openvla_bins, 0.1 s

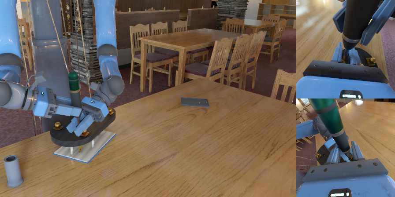R -232 29 854, 81 20 54, 38 52 -77, 37. L -241 102 880, -52 68 -52, -84 -28 47, 24. Base. Camera 573, 3 -92 -38

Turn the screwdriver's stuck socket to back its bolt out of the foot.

128 128 128 128 123 126 99 127 127 128 127 138 135 65 128 128 128
